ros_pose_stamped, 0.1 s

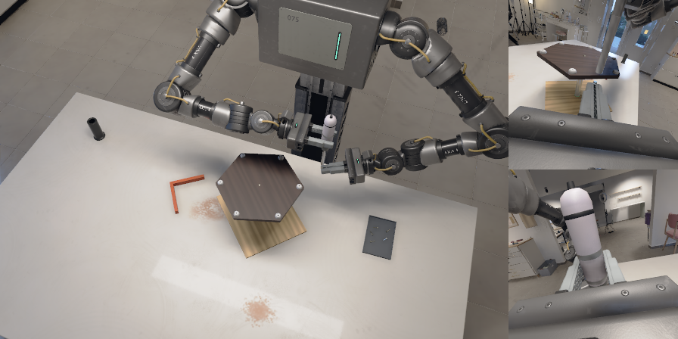R 334 142 384, -9 100 0, 100 9 1, 34. L 333 140 221, 42 -89 -15, -90 -43 1, 2. Base. Camera 1138 277 1402, -50 -24 -83, -40 92 -3
right_pose: {position: {x: 0.3342, y: 0.1420, z: 0.3839}, orientation: {x: -0.476, y: -0.523, z: -0.480, w: 0.519}}
right_gripper: {position: 0.0340}
left_pose: {position: {x: 0.3328, y: 0.1401, z: 0.2212}, orientation: {x: 0.642, y: -0.404, z: 0.549, w: 0.351}}
left_gripper: {position: 0.0018}
base: {forward: 0.0000, left: 0.0000, turn_left: 0.000}

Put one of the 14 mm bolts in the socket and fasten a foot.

right_pose: {position: {x: 0.3340, y: 0.1419, z: 0.3846}, orientation: {x: -0.476, y: -0.522, z: -0.481, w: 0.519}}
right_gripper: {position: 0.0000}
left_pose: {position: {x: 0.3326, y: 0.1393, z: 0.2270}, orientation: {x: 0.642, y: -0.404, z: 0.549, w: 0.350}}
left_gripper: {position: 0.0033}
